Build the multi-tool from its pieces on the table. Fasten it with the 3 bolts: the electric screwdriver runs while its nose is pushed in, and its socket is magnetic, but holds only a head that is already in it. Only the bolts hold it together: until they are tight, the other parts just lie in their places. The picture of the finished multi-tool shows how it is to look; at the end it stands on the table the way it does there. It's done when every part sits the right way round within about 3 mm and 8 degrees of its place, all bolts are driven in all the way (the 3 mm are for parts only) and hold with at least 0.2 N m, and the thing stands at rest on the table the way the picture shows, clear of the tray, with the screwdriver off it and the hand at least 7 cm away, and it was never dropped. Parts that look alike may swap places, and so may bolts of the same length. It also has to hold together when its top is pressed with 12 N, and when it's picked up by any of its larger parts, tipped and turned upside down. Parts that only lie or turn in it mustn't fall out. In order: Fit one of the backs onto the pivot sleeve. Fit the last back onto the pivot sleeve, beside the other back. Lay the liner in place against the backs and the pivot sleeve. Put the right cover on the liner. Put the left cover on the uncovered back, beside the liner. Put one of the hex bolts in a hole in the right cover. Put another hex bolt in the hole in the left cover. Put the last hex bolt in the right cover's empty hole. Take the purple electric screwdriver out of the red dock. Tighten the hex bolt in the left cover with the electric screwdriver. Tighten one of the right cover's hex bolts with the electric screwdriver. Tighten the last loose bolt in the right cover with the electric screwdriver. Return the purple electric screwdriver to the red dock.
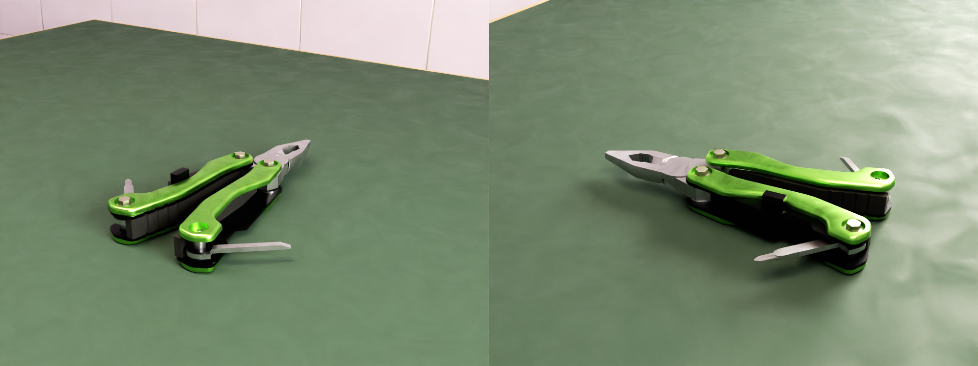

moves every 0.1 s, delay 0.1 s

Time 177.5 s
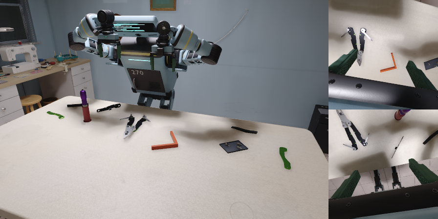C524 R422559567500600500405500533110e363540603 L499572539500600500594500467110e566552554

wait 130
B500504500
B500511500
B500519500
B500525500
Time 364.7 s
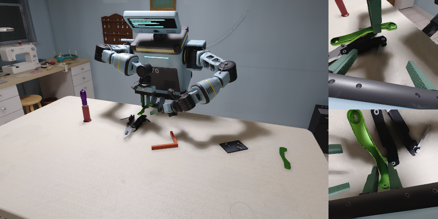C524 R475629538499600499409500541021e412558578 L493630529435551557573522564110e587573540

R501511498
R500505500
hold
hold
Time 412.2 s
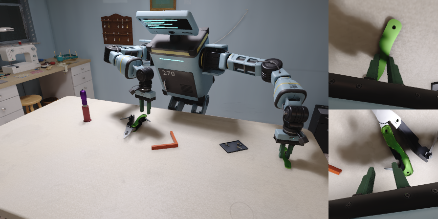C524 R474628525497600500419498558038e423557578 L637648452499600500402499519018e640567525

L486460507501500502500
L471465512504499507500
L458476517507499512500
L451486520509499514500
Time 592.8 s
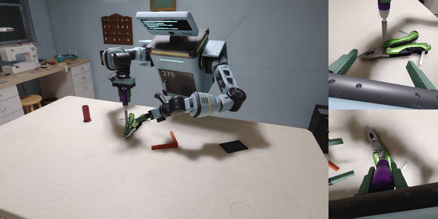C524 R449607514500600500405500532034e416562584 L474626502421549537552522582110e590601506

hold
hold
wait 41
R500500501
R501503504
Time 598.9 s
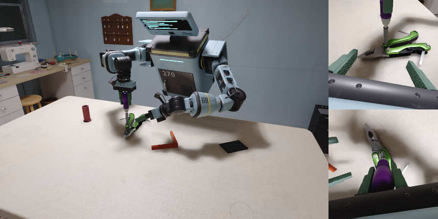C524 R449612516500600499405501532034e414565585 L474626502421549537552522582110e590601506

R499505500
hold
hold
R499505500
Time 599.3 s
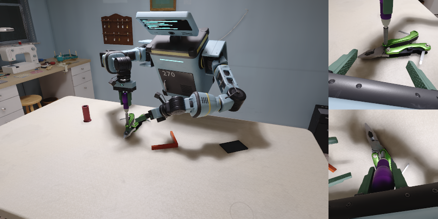C524 R449613516500600499405501532034e414565585 L474626502421549537552522582110e590601506

hold
hold
hold
hold
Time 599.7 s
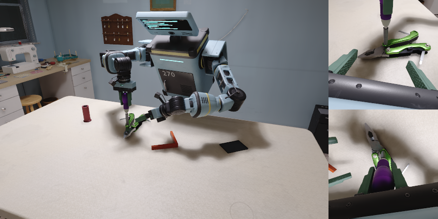C524 R449613516500600500405501532034e414565585 L474626502421549537552522582110e590601506

hold
Re501512500
hold
hold
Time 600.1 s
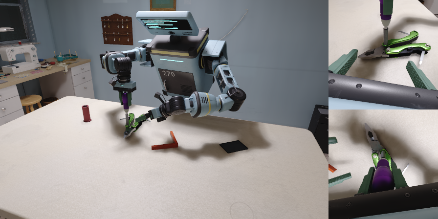C524 R449613516500600499405500532034e415568585 L474626502421549537552522582110e590600507

hold
hold
hold
R500504500
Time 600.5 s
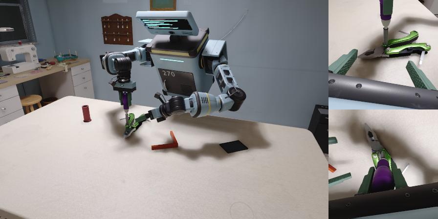C524 R449613516500600499405501532034e415568585 L474626502421549537552522582110e590600507

R500505500
R500505500
R500505500
R500505500
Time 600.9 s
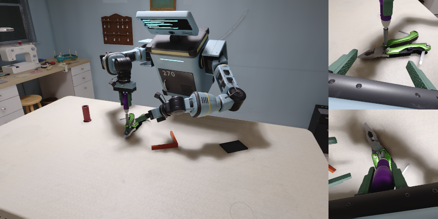C524 R449614516500600499405500532034e415568585 L474626502421549537552522582110e590600507

R500506500
hold
hold
hold
R500506500
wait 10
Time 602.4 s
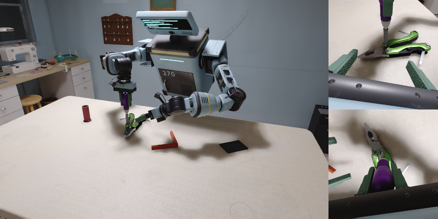C524 R450614516500600500405500532034e415568584 L474626502421549537552522582110e590600507

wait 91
R500502500
R500497500
R500490500
R501483500
R510477497
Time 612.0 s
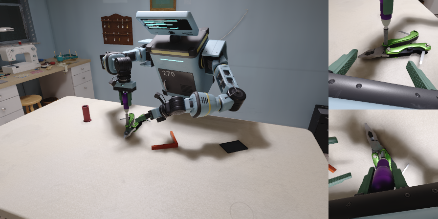C524 R449611516500600500405500532034e415566584 L474626502421549537552522582110e590600507

R523481493
R523493492
R514506495
R505509499
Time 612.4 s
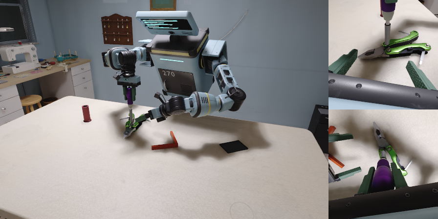C524 R457606513500600500405500532034e420564580 L474626502421549537552522582110e590600507

hold
hold
hold
hold
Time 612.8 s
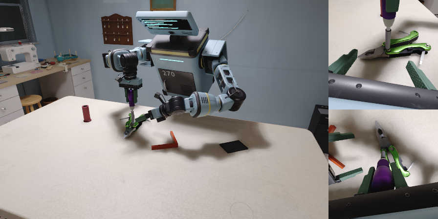C524 R458608513500600500405500532034e420565580 L474626502421549537552522582110e590600507

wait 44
R500500501
R500502503
R500505504
R500507503
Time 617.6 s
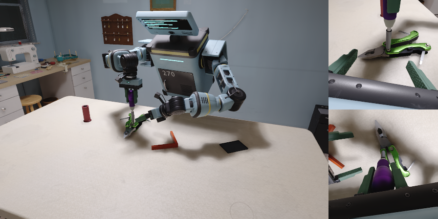C524 R458609514500600500405500532034e419565581 L474626502421549537552522582110e590600507

R500508501
R500507500
R500507500
hold
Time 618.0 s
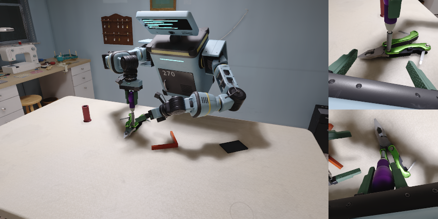C524 R458611515500600499405500532034e419566581 L474626502421549537552522582110e590600507

hold
hold
R500505500
R500503500
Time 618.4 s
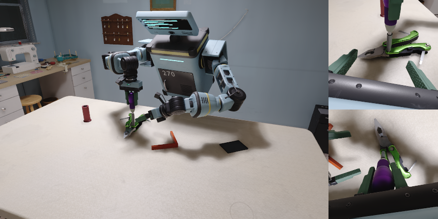C524 R458612514500600499405501532034e419567581 L474626502421549537552522582110e590600507

R500504500
hold
R500505500
hold
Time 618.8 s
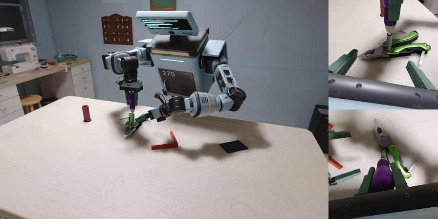C524 R458612514500600499405500532034e419567581 L474626502421549537552522582110e590600507

R500505500
hold
R499505500
hold
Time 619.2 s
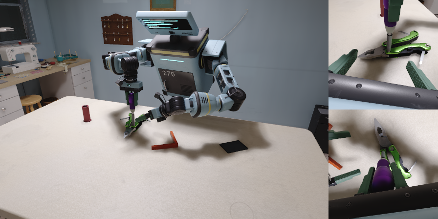C524 R458612514500600499405500532034e419567581 L474626502421549537552522582110e590600507

R499505500
R500505500
hold
hold
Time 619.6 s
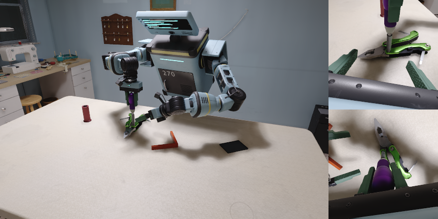C524 R458613514500600499405500532034e419567581 L474626502421549537552522582110e590600507

hold
hold
hold
Re500506500
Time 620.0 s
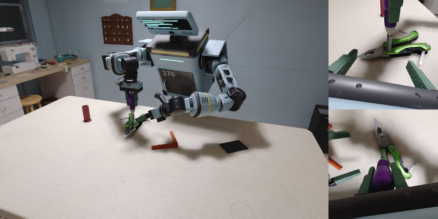C524 R458613514500600499405500532034e419568581 L474626502421549537552522582110e590600507

hold
hold
hold
hold
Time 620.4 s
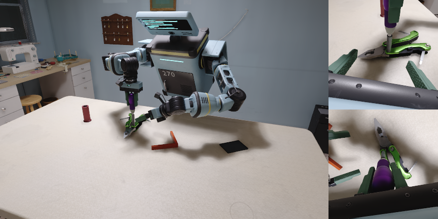C524 R458613514500600499405500532034e419569581 L474626502421549537552522582110e590601506

R500504500
R500505500
R500505501
hold
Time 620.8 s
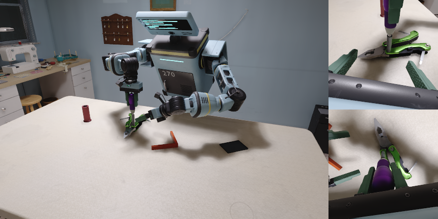C524 R458613514500600499405500532034e419569581 L474626502421549537552522582110e590601506

R500505500
R500505500
R500505500
hold
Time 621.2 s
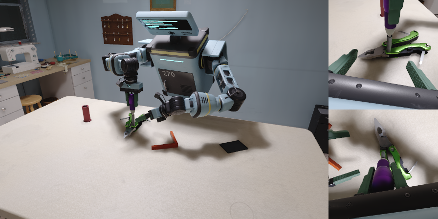C524 R458614514500600499405500532034e419569581 L474626502421549537552522582110e590601506

R500506501
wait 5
R500506500
hold
hold
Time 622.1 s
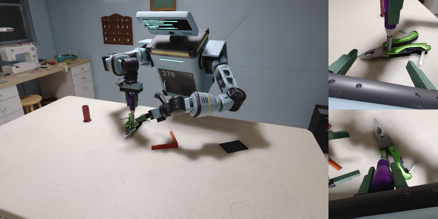C524 R458614514500600499405500532034e419569581 L474626502421549537552522582110e590601506

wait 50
R500502500
R500497500
R501489501
R501480502
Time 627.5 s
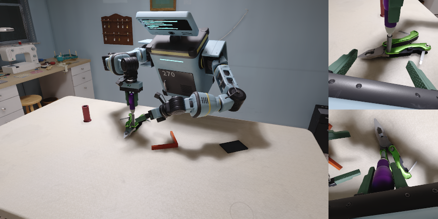C524 R458612514500600499405500532034e419568581 L474626502421549537552522582110e590601506

R505474514
R512481532e485486512
R515489544e480486518
R515495549
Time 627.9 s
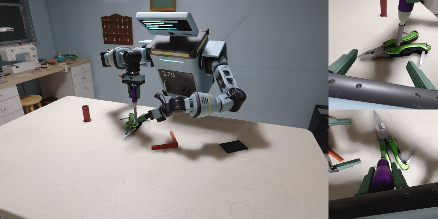C524 R462604526500600499405500532034e414563585 L474626502421549537553522582110e590601506

R516498549
R516503549
R513505538
R507510522
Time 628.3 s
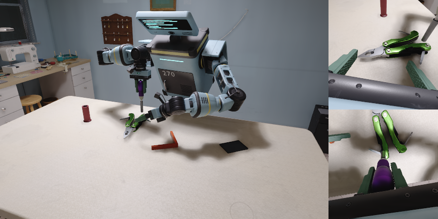C524 R469605545500600499405500532034e408563591 L474626502421549537553522582110e590601506

R502510508
R500505502
hold
hold
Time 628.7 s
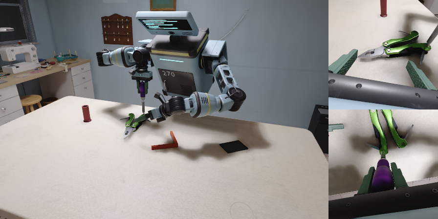C524 R469608548500600500405500532034e407565592 L474626502421549537552522582110e590601506

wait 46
R501501502
R501503503
R500506503
R500507501
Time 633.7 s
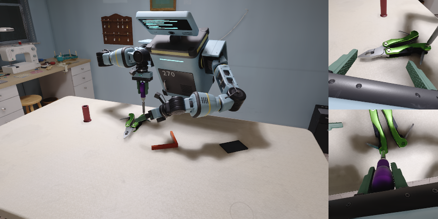C524 R469609549500600500405500532034e407566592 L474626502421549537552522582110e590601506

R500507500
R500506500
hold
R500504500
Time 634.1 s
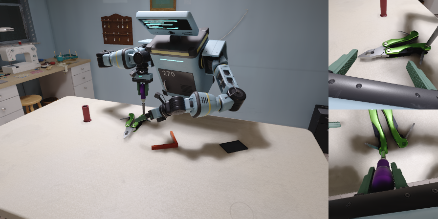C524 R469611548500600500405500532034e407567592 L474626502421549537552522582110e590601506

hold
R500503500
R500504500
hold
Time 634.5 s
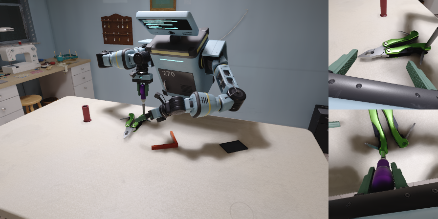C524 R469612548500600500405500532034e407568592 L474626502421549537552522582110e590601506

R500504500
hold
R500504500
hold
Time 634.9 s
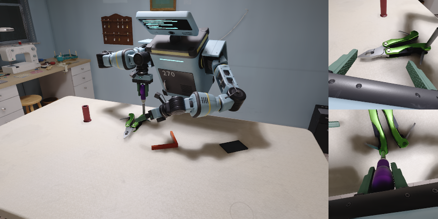C524 R470612549500600500405500532034e407568592 L474626502421549537552522582110e590601507

R499504500
hold
R500504500
hold
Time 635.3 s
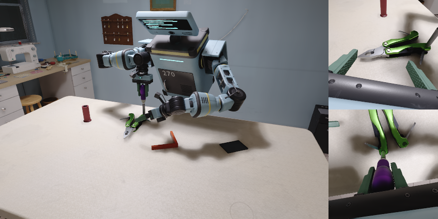C524 R470612549500600500405500532034e407568593 L474626502421549537552522582110e590601507

R500505500
hold
hold
R499503499
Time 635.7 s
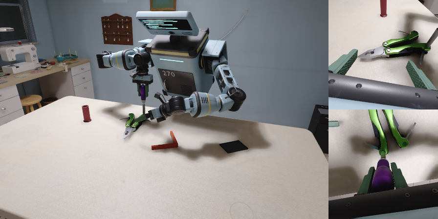C524 R470613549500600500405500532034e407568592 L474626502421549537552522582110e590601507

hold
hold
Re503526499
hold
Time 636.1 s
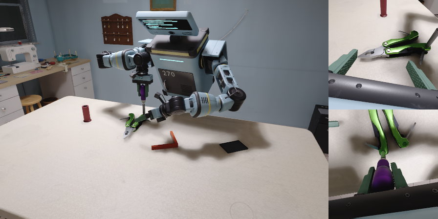C524 R470612549500600500405500532034e408572592 L474626502421549537552522582110e590601506

hold
hold
hold
R500503500
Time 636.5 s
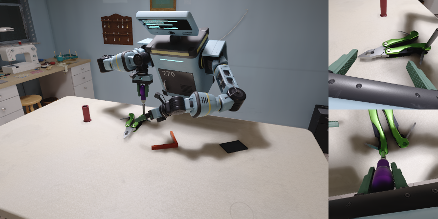C524 R469613549501600500405500532034e408574592 L474626502421549537552522582110e590601506

R500504500
R501504501
R501504501
R501504501
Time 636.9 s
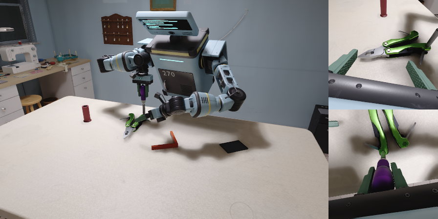C524 R470613549500600499405500532034e408574592 L474626502421549537552522582110e590601506

R500505500
hold
hold
R500504501
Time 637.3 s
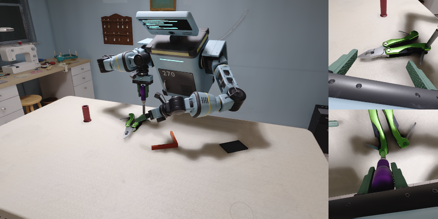C524 R470613549500600499405500532034e408575592 L474626502421549537552522582110e590601506

R500505501
hold
hold
R500504500
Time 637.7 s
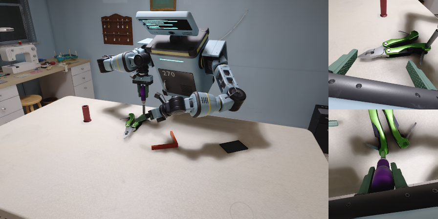C524 R470614549500600499405500531034e408575592 L474626502421549537552522582110e590601506

R500505500
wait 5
R500505500
hold
hold
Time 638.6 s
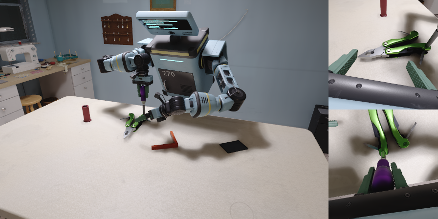C524 R470614549500600500405500532034e408575592 L474626502421549537552522582110e590601506

hold
hold
hold
Re502515500
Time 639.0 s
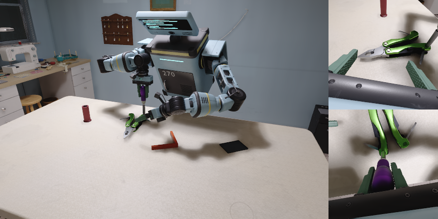C524 R470614549500600500405500532034e408575592 L474626502421549537552522582110e590601506

hold
hold
hold
hold
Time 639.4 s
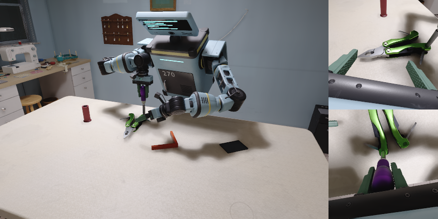C524 R470614549500600500405500532034e409578592 L474626502421549537552522582110e590601506

hold
hold
hold
hold
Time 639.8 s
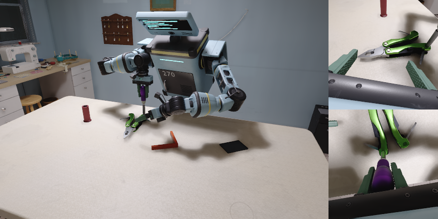C524 R470614549500600500405500532034e409578592 L474626502421549537552522582110e590601506

hold
hold
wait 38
R500503501 L500498500
R500498501e498493500 L500494500
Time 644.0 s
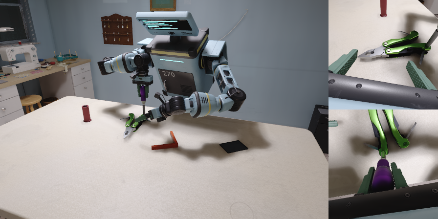C524 R470614549500600499405500532034e409578592 L474626502421549537552522582110e590601506

R500490501e498483500 L500487500
R500481501e498475500 L500478500
R492473501500503500500e493465505 L501475500
R475476500500511500500e484461518 L501483500
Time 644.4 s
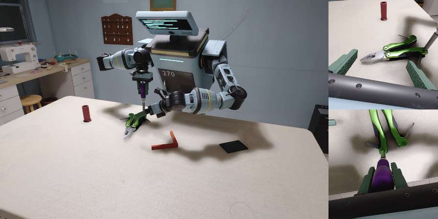C524 R468607549500600499406500534034e407568593 L474618502421549537552522582110e591597505

R459481499500518500500e480471528 L500490500
R452486498500521500500 L499494500
R449490498500522500500
R449491499500522500500
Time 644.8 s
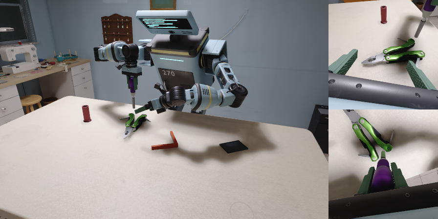C524 R449601549500600500420500560034e399560605 L474615502421549537553522582110e591595505

R449488498500522500500
R448488498500523500500
R448489498500522501500
R448490498500522501500
